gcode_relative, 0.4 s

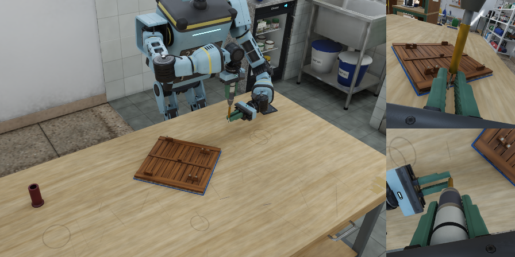R 448 -70 261, 1 1 -100, 2 -100 -1, 31. L 450 -59 127, 5 -100 -7, -100 -5 -1, 12. Base. Camera 1628 -1096 1143, -67 47 -57, 56 83 3

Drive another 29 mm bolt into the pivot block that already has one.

T1 G91 G1 X-0.2 Y-2.0 Z1.1 A0.0 B0.0 C0.0 S1.4
T2 G91 G1 X-6.3 Y54.6 Z1.8 A1.7 B4.1 C0.3 S11.8
